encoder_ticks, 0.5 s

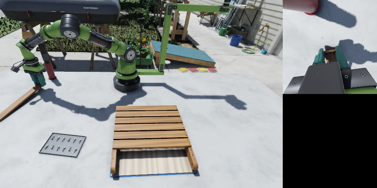R joints 55 55 -49 82 23 75 65, 44 -503 37, 0 0 -100, 31 95 0, 33. Camera 838 10 551, -80 8 -60, 7 100 5
2677,2679,1489,2976,2311,2896,2787,33

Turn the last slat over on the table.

2593,2558,1412,2985,2192,3033,2857,32
